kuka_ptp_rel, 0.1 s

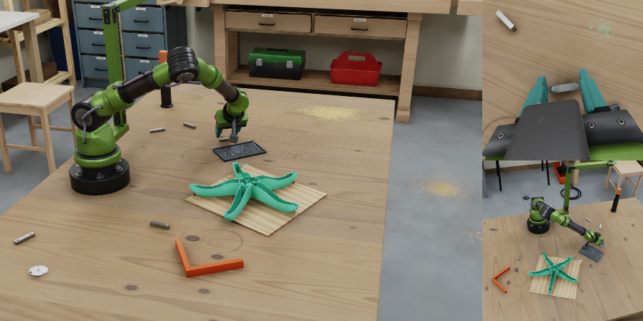R joints 5 58 55 104 -13 38 -96, 275 373 32, -34 58 -74, 86 50 0, 50. Camera 788 -1380 809, -23 87 -44, 97 25 -1

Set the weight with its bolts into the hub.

GRIP(47.2)
